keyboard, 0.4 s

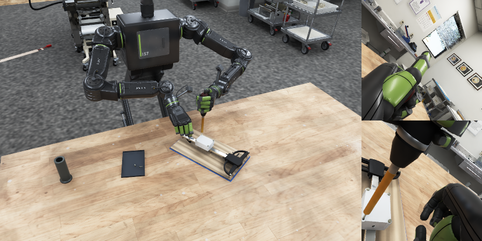R 34 814 923, 19 95 -23, 42 -29 -86, 1, tips 17 35 106, 18 59 108, 6 43 74, -10 41 65, -21 39 59. L 45 643 952, -92 -10 -37, -38 11 92, 0, tips 67 -94 79, 21 -37 74, 5 -30 64, -11 -29 64, -28 -43 74. Base. Camera 907, 0 62 79, 100 -1 0

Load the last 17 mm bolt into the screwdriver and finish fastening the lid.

L> d1 r2
